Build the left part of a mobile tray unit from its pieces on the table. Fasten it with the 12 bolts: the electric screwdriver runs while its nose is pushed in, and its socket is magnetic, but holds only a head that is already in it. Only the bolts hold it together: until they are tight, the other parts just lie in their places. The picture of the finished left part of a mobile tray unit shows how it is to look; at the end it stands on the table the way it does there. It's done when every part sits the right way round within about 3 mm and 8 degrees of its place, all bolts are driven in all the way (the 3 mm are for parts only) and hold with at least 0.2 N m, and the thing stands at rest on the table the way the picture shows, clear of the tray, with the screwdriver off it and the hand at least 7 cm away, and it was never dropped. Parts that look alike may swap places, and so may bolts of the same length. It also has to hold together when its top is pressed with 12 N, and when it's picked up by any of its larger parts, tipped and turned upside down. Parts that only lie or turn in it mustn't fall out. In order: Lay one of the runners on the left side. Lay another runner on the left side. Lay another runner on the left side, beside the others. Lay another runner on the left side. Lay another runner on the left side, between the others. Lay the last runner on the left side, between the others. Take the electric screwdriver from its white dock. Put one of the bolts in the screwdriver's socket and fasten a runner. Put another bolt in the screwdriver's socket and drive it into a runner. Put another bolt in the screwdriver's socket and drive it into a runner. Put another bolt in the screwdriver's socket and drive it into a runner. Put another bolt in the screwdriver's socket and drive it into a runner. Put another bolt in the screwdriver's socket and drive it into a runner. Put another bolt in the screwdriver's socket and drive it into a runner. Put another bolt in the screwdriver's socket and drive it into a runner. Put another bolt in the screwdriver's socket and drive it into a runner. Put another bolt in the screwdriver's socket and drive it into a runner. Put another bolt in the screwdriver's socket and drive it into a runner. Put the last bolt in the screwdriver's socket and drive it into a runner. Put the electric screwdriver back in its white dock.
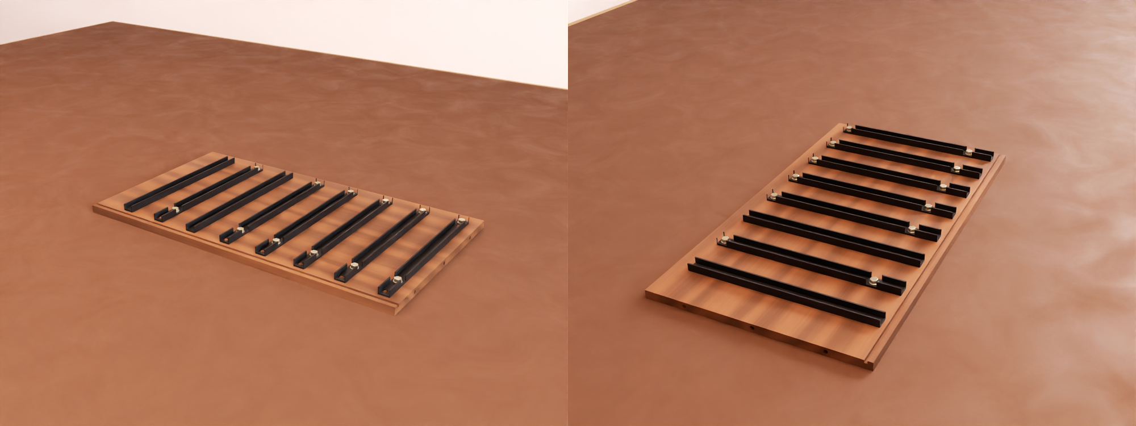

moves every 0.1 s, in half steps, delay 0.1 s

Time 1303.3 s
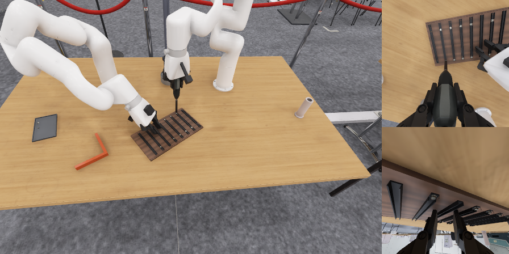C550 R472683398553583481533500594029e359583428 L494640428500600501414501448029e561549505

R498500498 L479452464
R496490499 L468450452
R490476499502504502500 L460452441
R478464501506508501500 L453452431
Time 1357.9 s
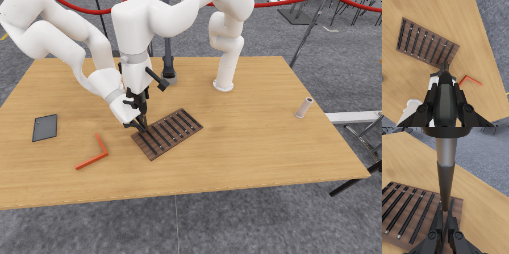C550 R460666383567558454444498417008e365570437 L465620381499600501459501409029e539563458

R499504508502498502500 L516494498
R507504511502494502521 L526492501
R524504517502488504500 L542494511
R543506521505482507500 L558498525
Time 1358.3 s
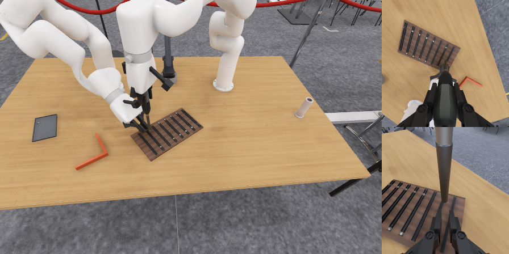C550 R462667386568560458448499415023e365570437 L471619382499600501459500409029e542560461

R568510526505476509500 L574506539
R582518528505476509500 L583514548
R586528527505480507500 L589516553
R575532523503484506500 L593516553
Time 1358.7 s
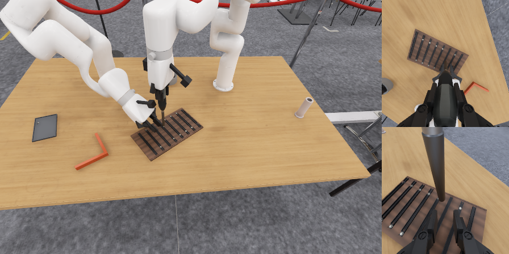C550 R478671391570565471463499407029e376569430 L487622391499600501459500409029e552551476

R555538517502492504500 L589518553
R540538515 L592524557502500498500
R521536509 L592528559
R506530503 L588528555
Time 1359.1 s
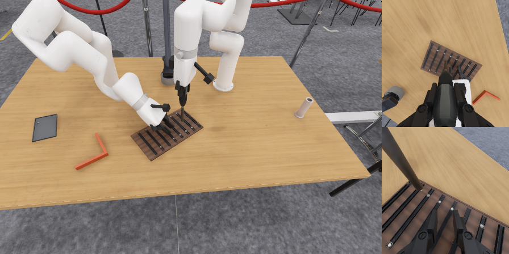C550 R487679394570567475466500406029e386575422 L507627403499600501459500409029e559548494

R500522498 L576532545
R498516500 L559534533
R498510498 L541534521
R500506500 L524532511
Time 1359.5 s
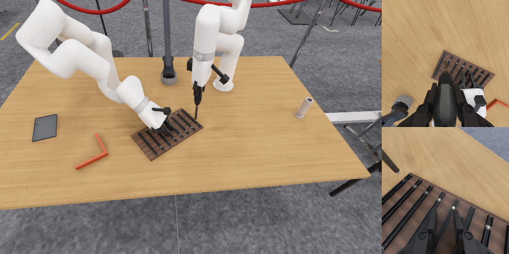C550 R487682394570567475466500406029e387578419 L520635410499600501459501409029e563549505

L511530507
L504524503
L500514500
L500508500
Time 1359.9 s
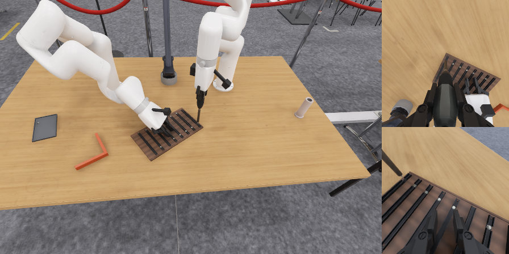C550 R487683394570567475466500406029e387578418 L521640411499600501459501409029e563549505

L498504500
hold
hold
hold
hold
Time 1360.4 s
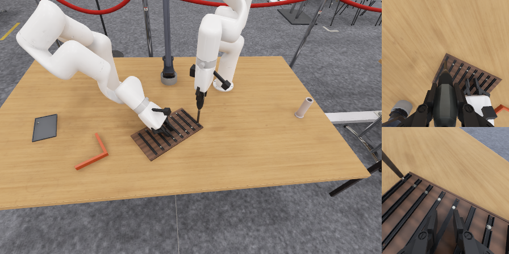C550 R487683394570567475466500406029e387578419 L521641411499600501459501409029e563549504

hold
hold
hold
hold
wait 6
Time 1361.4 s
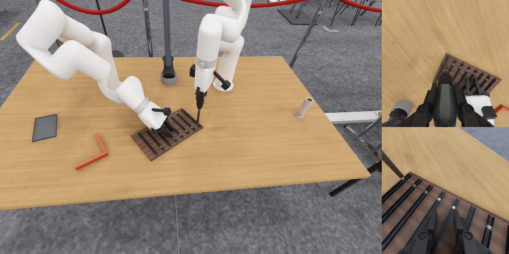C550 R487683394570567475466500406029e387578419 L521641411499600501459501409029e563549504

hold
hold
hold
hold
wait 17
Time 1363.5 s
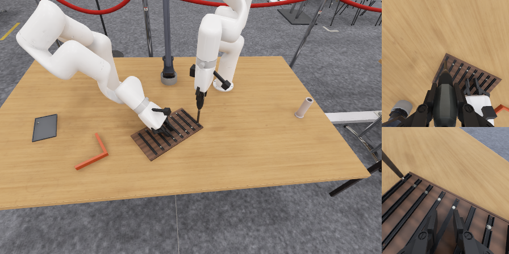C550 R487683394570567475466500406029e387578419 L521641411499600501459501409029e563549504

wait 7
R500502500 L500502500
R498504500 L498504500
R498506500 L498506500
R498506500 L498504500
R500508502 L500506500
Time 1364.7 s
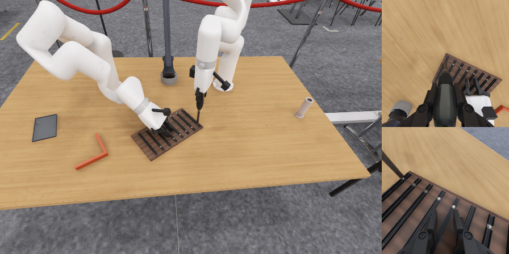C550 R487683394570567474466500406029e387579418 L521642411499600501459501409029e563549504

R498512502 L500504500
L500502500
hold
hold
